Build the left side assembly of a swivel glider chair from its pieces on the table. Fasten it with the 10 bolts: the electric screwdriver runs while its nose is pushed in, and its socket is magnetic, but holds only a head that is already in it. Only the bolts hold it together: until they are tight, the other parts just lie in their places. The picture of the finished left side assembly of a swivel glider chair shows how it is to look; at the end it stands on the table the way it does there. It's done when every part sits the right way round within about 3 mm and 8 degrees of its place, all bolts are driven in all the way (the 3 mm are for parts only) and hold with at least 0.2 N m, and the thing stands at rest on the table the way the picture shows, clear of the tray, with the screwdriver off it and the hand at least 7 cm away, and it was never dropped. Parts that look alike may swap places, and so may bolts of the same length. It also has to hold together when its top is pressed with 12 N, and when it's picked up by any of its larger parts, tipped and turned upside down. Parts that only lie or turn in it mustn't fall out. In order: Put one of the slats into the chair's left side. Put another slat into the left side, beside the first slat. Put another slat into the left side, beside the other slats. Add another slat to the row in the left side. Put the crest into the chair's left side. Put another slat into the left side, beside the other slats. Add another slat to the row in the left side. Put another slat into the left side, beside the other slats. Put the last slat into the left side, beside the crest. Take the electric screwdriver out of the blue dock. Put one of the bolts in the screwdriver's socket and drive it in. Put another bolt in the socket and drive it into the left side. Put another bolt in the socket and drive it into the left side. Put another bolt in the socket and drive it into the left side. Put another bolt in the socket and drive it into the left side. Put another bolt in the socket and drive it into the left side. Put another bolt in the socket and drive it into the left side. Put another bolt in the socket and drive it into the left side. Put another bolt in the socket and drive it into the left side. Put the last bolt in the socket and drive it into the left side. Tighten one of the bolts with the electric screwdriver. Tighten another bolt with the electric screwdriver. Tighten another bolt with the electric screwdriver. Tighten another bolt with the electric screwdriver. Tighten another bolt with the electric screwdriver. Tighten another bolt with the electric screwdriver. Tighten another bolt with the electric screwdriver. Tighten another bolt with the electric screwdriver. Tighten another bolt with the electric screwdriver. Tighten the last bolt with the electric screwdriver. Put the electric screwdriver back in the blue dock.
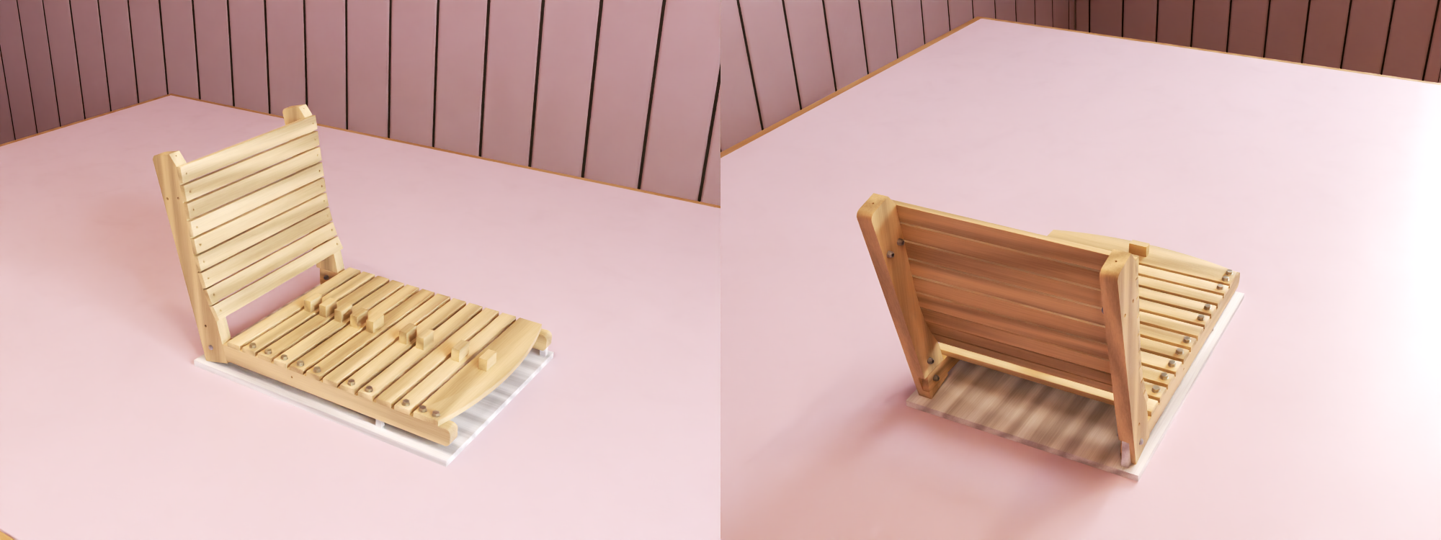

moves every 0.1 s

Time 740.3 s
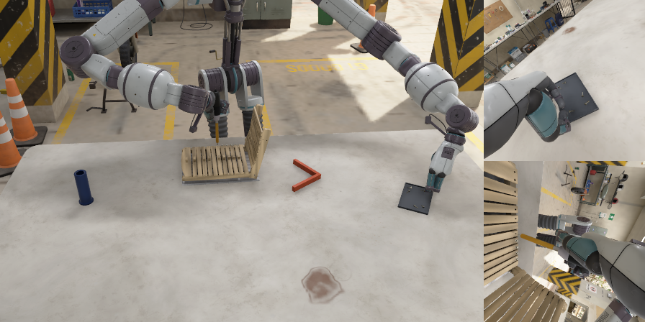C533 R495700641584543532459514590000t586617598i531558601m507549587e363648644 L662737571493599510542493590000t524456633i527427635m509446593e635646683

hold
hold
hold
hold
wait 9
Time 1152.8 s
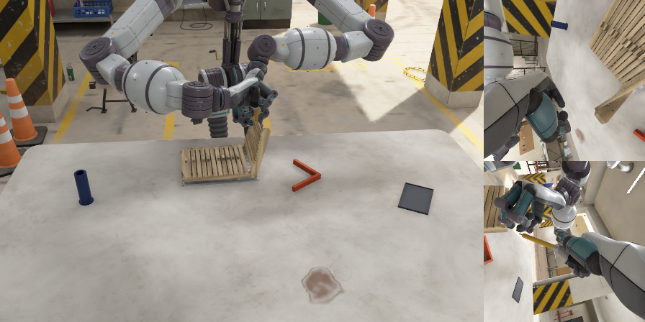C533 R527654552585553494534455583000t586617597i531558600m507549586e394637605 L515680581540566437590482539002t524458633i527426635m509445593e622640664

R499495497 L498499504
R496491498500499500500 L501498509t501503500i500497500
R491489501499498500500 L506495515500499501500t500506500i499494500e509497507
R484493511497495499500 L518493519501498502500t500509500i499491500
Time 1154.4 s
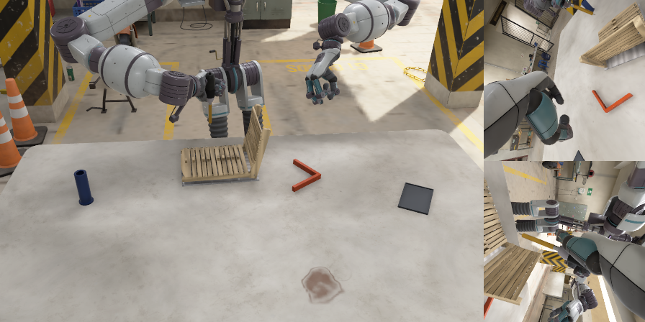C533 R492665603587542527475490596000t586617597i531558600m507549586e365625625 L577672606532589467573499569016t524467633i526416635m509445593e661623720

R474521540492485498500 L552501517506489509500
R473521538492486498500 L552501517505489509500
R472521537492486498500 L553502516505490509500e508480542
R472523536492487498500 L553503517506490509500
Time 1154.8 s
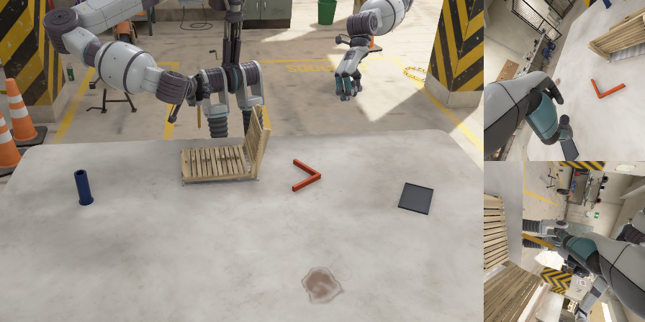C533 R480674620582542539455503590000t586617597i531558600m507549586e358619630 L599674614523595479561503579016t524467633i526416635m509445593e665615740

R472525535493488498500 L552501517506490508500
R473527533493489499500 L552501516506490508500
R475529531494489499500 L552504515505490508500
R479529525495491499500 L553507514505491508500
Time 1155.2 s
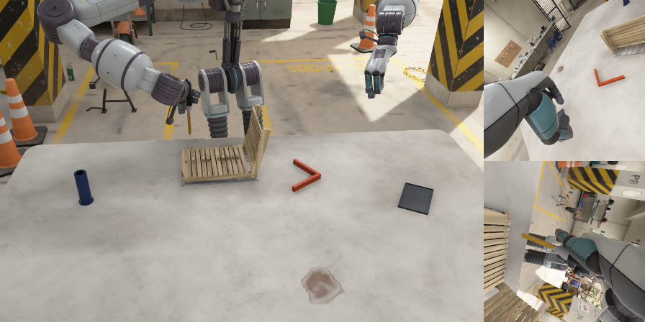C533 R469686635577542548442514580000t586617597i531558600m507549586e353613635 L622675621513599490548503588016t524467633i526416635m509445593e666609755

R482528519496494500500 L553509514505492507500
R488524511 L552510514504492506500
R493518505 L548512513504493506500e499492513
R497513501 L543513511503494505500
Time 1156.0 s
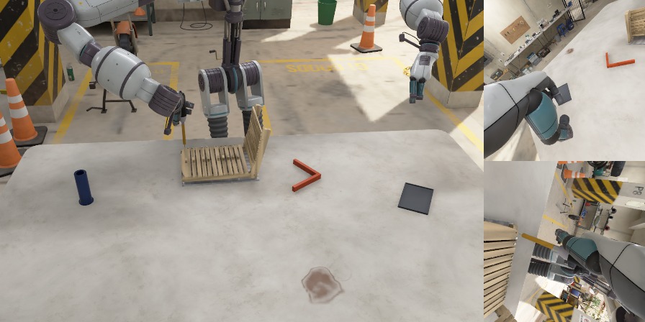C533 R463699641574543551438517577000t586617597i531558600m507549586e353615637 L657684631500600500533500594016t524467633i526416635m509445593e665605765

L505503503500500500500
hold
hold
hold
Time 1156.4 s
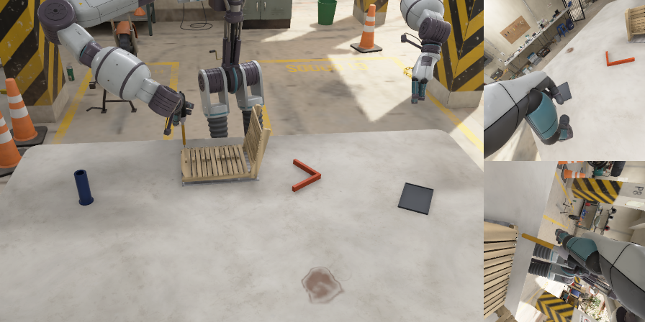C533 R463699641574543551438517577000t586617597i531558600m507549586e353615637 L659685632500600500533500594016t524467633i526416635m509445593e665605766

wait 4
R500500500499500500500
hold
R500499500
hold
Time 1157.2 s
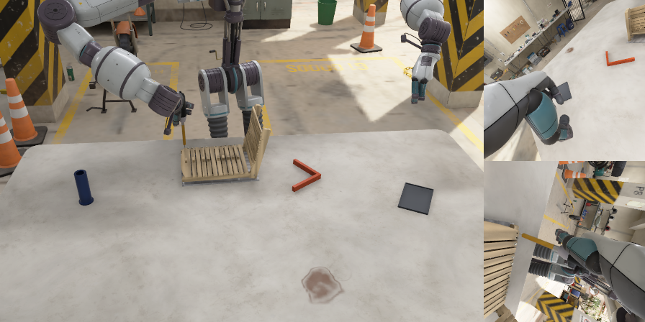C533 R463699641575543551438517576000t586617597i531558600m507549586e353615637 L658685632500600500533500594016t524467633i526416635m509445593e665605766

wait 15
R500501500
R501502499
R501502499
R501502499
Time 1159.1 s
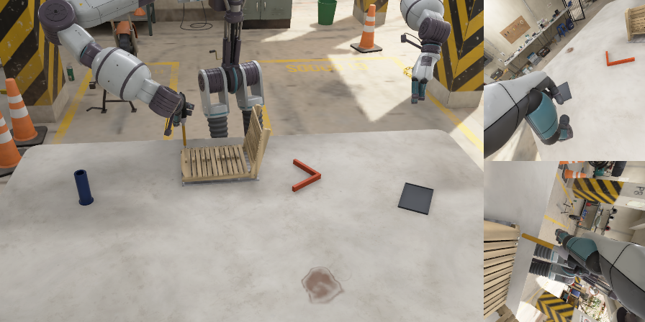C533 R463700640575543551438517576000t586617597i531558600m507549586e353615637 L658685632500600500533500594016t524467633i526416635m509445593e665605766

R500502500
R500501500
R500501500
hold
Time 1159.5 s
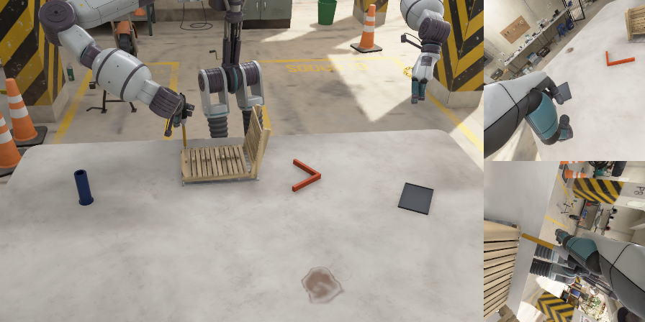C533 R463701640575543551438517576000t586617597i531558600m507549586e353616637 L658684632500600500533500594016t524467633i526416635m509445593e665605766

hold
R500500499
hold
R500500500
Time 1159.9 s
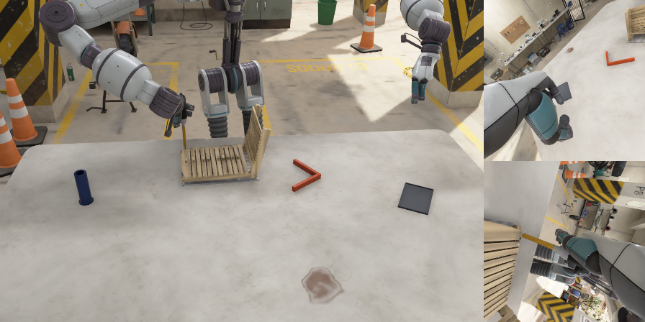C533 R463701640574544551438517576000t586617597i531558600m507549586e353616637 L658685632500600500533500594016t524467633i526416635m509445593e665605766

R499500501
hold
R499500500
hold
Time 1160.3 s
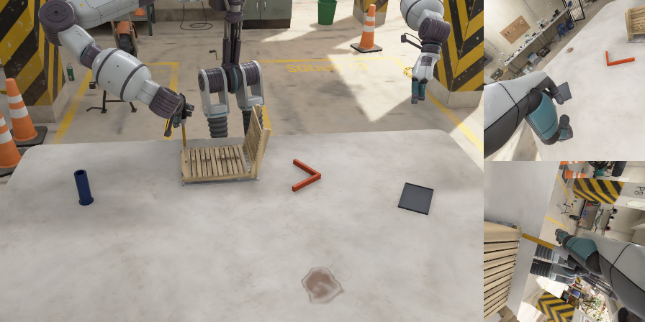C533 R463701640574544551438517576000t586617597i531558600m507549586e353616637 L658685632500600500533500594016t524467633i526416635m509445593e665605766

R500499499
R501499499
hold
R501500501
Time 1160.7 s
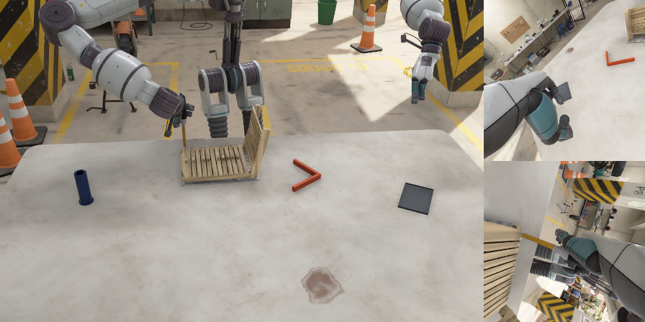C533 R463701640574543551438517577000t586617597i531558600m507549586e353616637 L658684632500600500533500594016t524467633i526416635m509445593e665605766

hold
R499500500
hold
R500501500
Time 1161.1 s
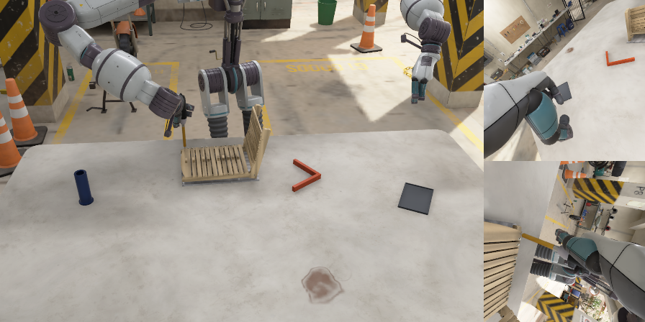C533 R463701640574544551438517577000t586617597i531558600m507549586e353616637 L658684632500600500533500594016t524467633i526416635m509445593e665605766

R500501500
hold
hold
hold
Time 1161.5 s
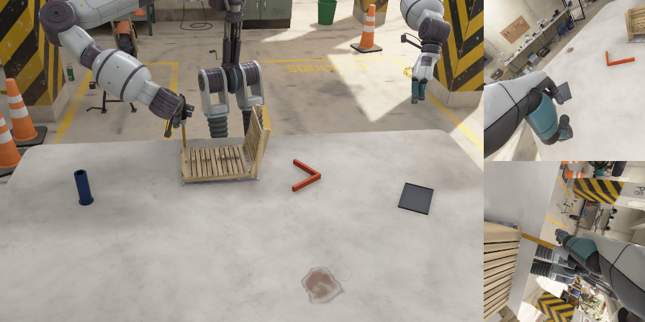C533 R463702640575543551438517577000t586617597i531558600m507549586e353616637 L658684632500600500533500594016t524467633i526416635m509445593e665605766

hold
hold
hold
hold
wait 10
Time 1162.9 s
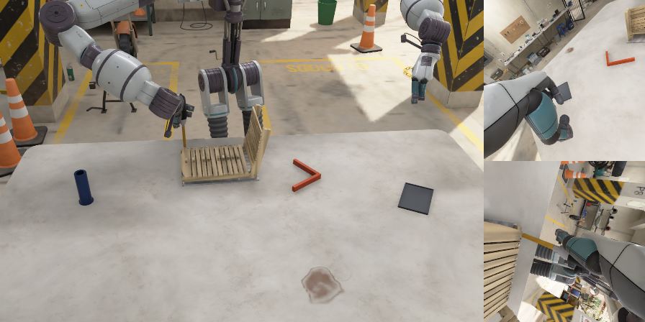C533 R463702640575543551438517577000t586617597i531558600m507549586e353616637 L658684632500600500533500594016t524467633i526416635m509445593e665605766

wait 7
R500500500
R500501499
R500502499
hold
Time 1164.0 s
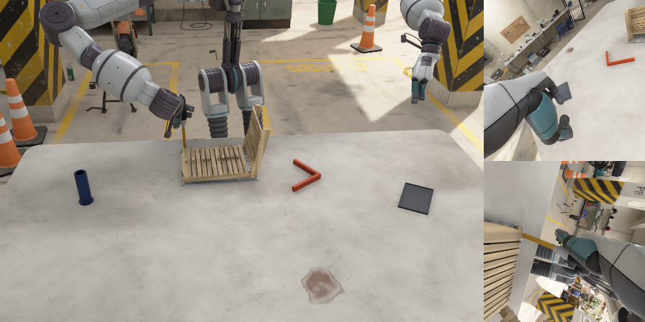C533 R463702640575543551438517577000t586617597i531558600m507549586e353617637 L658685632500600500533500594016t524467633i526416635m509445593e665605766

R500501500
hold
R499500500
R500500501
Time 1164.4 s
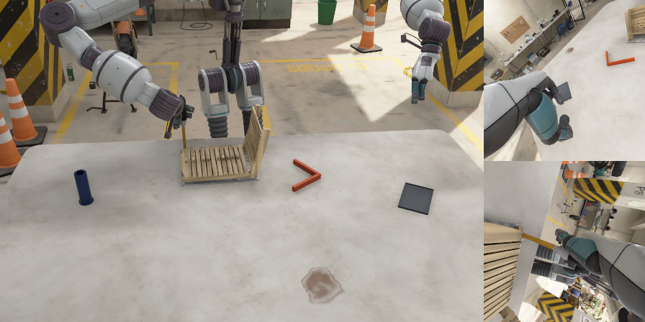C533 R463703640575543551438517577000t586617597i531558600m507549586e353617637 L658684632500600500533500594016t524467633i526416635m509445593e665605766

hold
hold
hold
R501500499
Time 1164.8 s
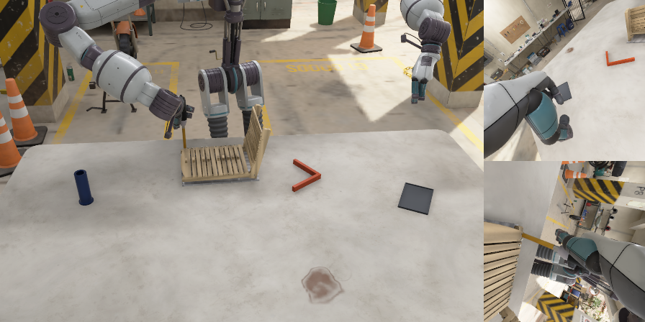C533 R463703640574543551438517577000t586617597i531558600m507549586e353617637 L658684632500600500533500594016t524467633i526416635m509445593e665605766

hold
hold
R500500500
R500501500
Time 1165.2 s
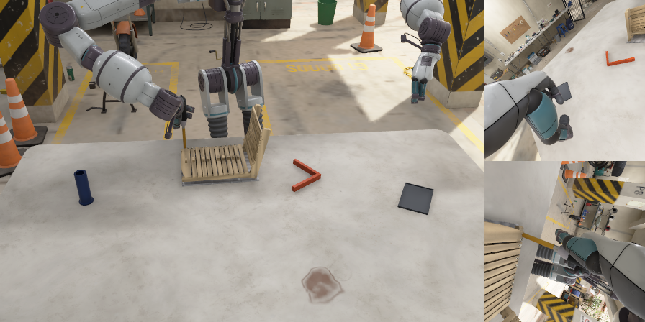C533 R463703640574544551438517577000t586617597i531558600m507549586e354617637 L658684632500600500533500594016t524467633i526416635m509445593e665605766

hold
hold
hold
hold
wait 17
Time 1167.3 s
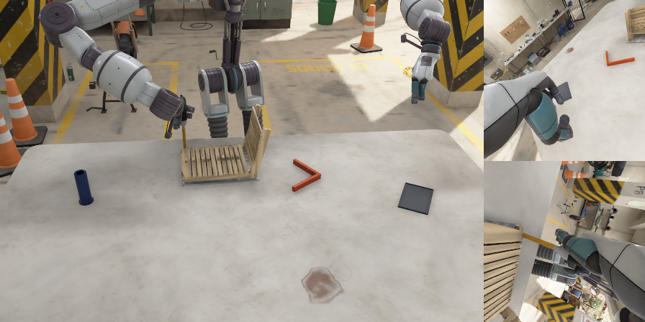C533 R463703640574544550438517577000t586617597i531558600m507549586e354617637 L658684632500600500533500594016t524467633i526416635m509445593e665605766

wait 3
R501501500
R500502500
R500504500 L500500500
R500504500
hold
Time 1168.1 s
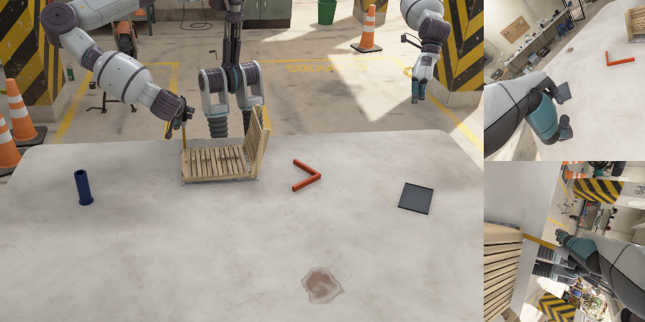C533 R463704640574545550438517576000t586617597i531558600m507548586e354618637 L659685632500600500533500594016t524467633i526416635m509445593e665605766

hold
R500502499
hold
R499503499
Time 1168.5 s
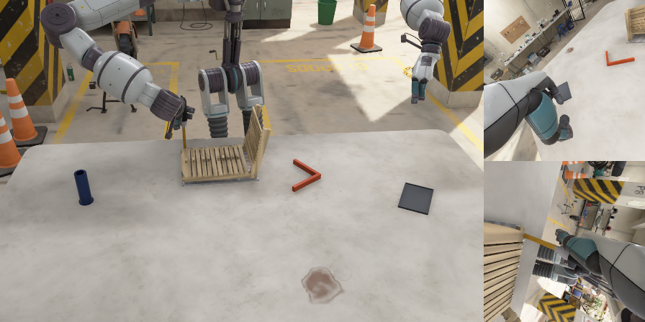C533 R463704640574545550438517576000t586617597i531558600m507548586e354618637 L659685632500600500533500594016t524467633i526416635m509445593e665605766

hold
hold
hold
hold
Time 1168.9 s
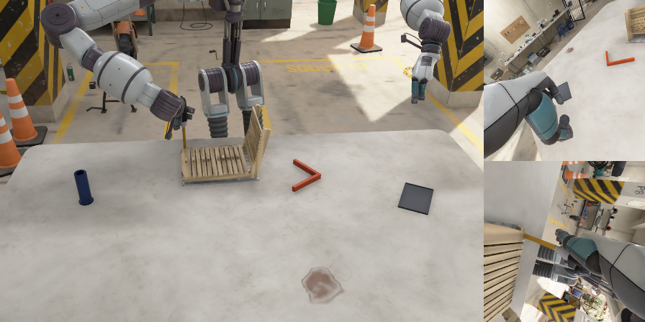C533 R463704640574545550438517576000t586617597i531558600m507548586e354618637 L659685632500600500533500594016t524467633i526416635m509445593e665605766

hold
hold
hold
hold
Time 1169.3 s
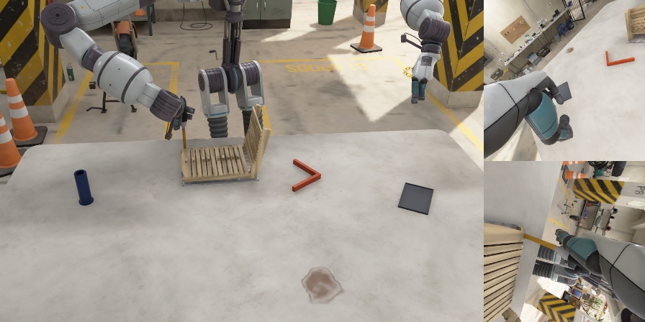C533 R463704640574545550438517576000t586617597i531558600m507548586e354618637 L659685632500600500533500594016t524467633i526416635m509445593e665605766

hold
hold
hold
hold
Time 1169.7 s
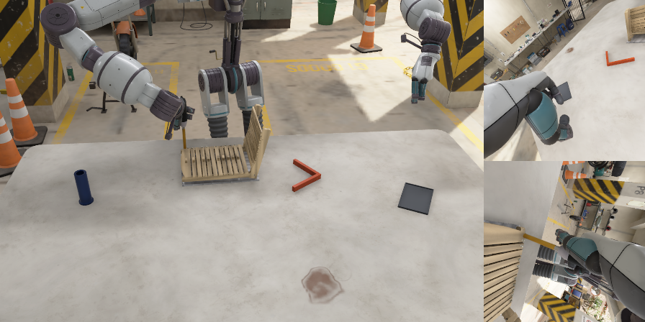C533 R463704640574545550438517576000t586617597i531558600m507548586e354618637 L659684632500600500533500594016t524467633i526416635m509445593e665605766

hold
hold
hold
hold
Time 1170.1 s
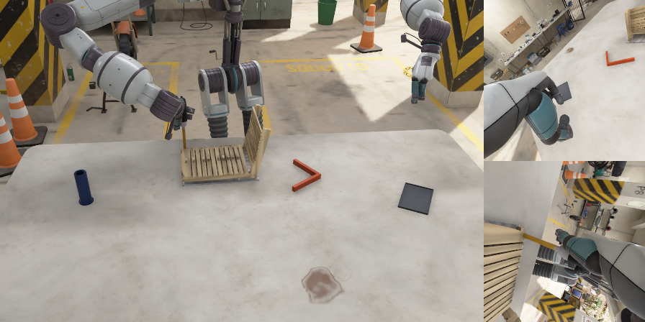C533 R463704640574545550438517576000t586617597i531558600m507548586e354618637 L659684632500600500533500594016t524467633i526416635m509445593e665605766

hold
L500500500
hold
hold
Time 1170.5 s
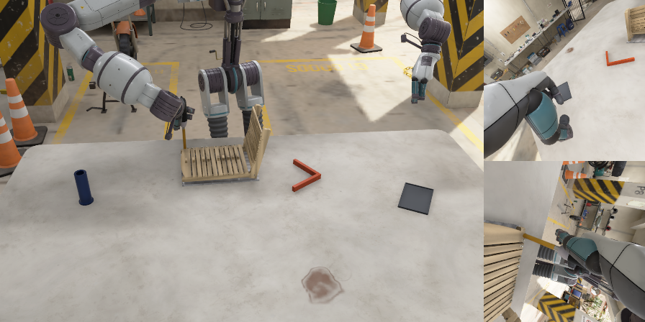C533 R463704640574544550438517576000t586617597i531558600m507548586e354618637 L659684632500600500533500594016t524467633i526416635m509445593e665605766

hold
hold
hold
hold
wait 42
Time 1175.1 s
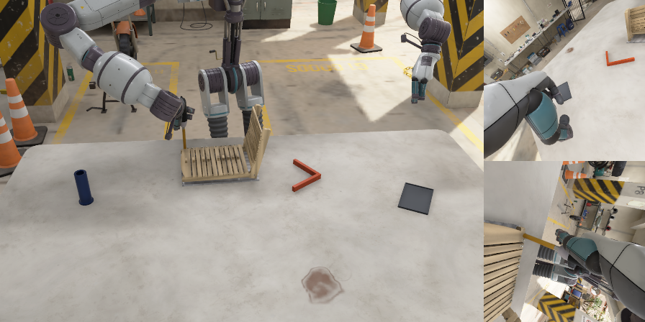C533 R463704640574544550438517576000t586617597i531558600m507548586e354618637 L659684632500600500533500594016t524467633i526416635m509445593e665605766

hold
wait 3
R500500500
R500499500
R502500500500499502500
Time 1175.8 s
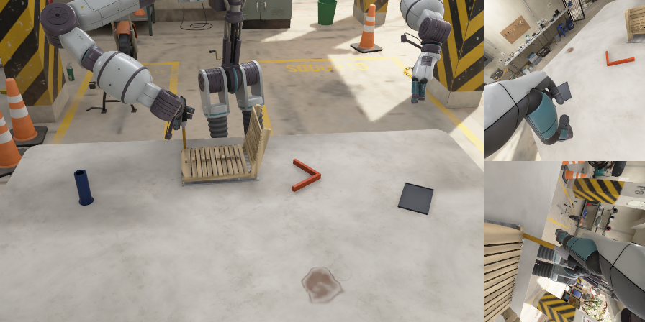C533 R463704640574545550438517576000t586617597i531558600m507548586e354618637 L659684632500600500533500594016t524467633i526416635m509445593e665605766

R507502501499499507500e506508494
R512505502498500511500
R516507503498500514500
R517509503498500516500
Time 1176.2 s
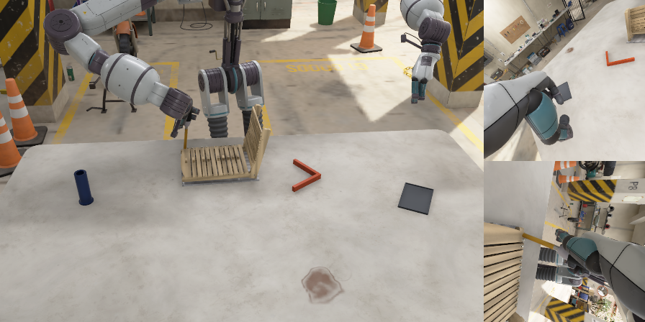C533 R467706641566556550436509576000t586617597i531558600m507549586e358624634 L659684632500600500533500594016t524467633i526416635m509445593e665605766

R517510502498500516500
R516511501498500516500
R516511501498500516500
R513508501498500513500
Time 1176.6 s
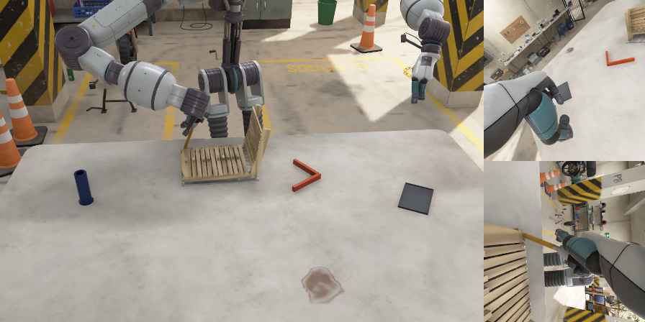C533 R473711641551571548435495576000t586617597i531558600m507549586e367636629 L658684632500600500533500594016t524467633i526416635m509445593e665605766

R508501500
R504495501
R502491501
R501488501500500498500
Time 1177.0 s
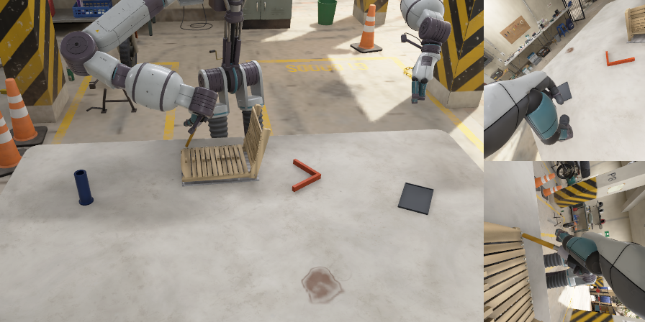C533 R476710642547574547436493576000t586617597i531558600m507549586e369639627 L659684632500600500533500594016t524467633i526416635m509445593e665605766

R498487500501500494500
R493487499501500490500
R488487499501500486500
R484487499501500484500
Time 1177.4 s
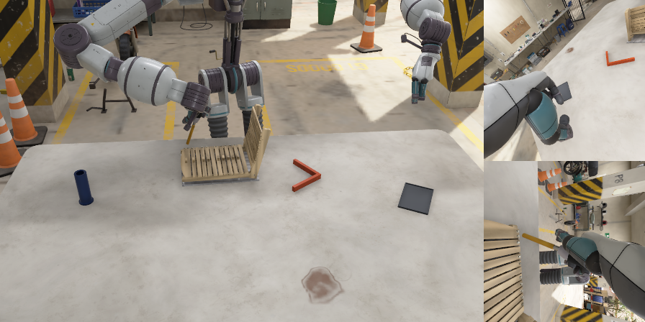C533 R474705641557566548435501576000t586617597i531558600m507549586e363631630 L659685632500600500533500594016t524467633i526416635m509445593e665605766

R482488499502500483500
R482488498502500483500
R483490497501500484500
R487495498501500488500
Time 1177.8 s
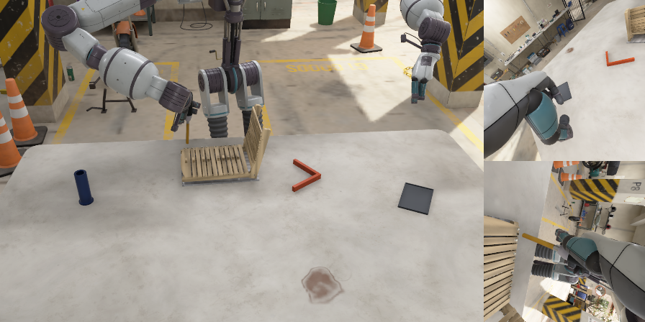C533 R467699641572549550437516576000t586617597i531558600m507549586e355618635 L658684632500600500533500594016t524467633i526416635m509445593e665605766

R493503499501500494500
R499507500
R501507500
R501504500
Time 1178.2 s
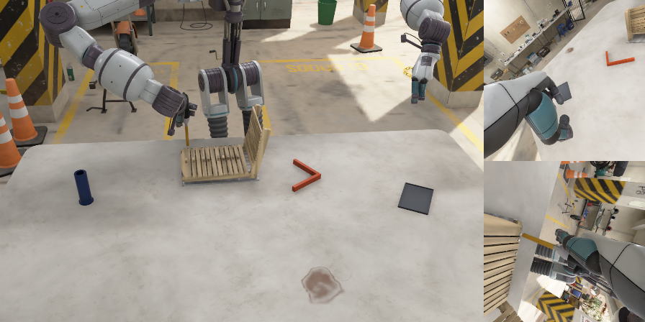C533 R466701641575544550438519576000t586617597i531558600m507549586e354617636 L658684632500600500533500594016t524467633i526416635m509445593e665605766

R501502500
R500501500
hold
hold
hold
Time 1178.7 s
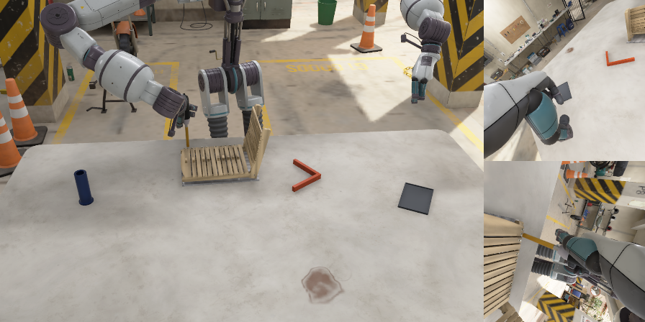C533 R466702641575544550438518576000t586617597i531558600m507549586e354618636 L659684632500600500533500594016t524467633i526416635m509445593e665605766

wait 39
R500502500
R500504501
R501504501
hold
